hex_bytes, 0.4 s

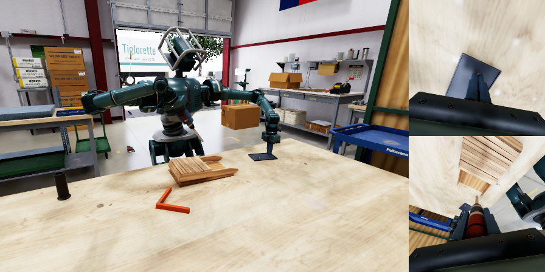R -78 237 991, 51 82 28, -80 33 49, 30. L 395 483 1210, 0 100 0, 42 0 -91, 2. Base. Camera 512, 0 30 95, 100 -1 0

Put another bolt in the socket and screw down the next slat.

800800800800800800FFF74B7FD58B7EC7A9957FF0800800800
